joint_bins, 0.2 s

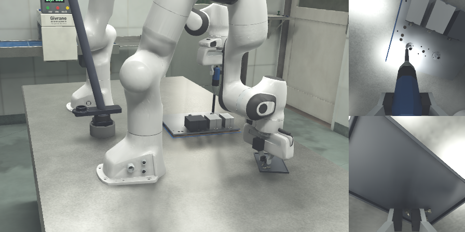R joints -33 22 13 150 -30 10 -183, 461 -454 25, 0 0 -100, 21 -98 0, 11. L joints 39 10 -3 124 5 46 -43, 508 26 220, -3 -5 -100, -97 -25 4, 30. Camera -304 -1487 591, 36 88 -32, 93 -37 3

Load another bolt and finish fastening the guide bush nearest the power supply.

129 129 126 127 127 127 129 35 128 129 128 128 128 127 128 0
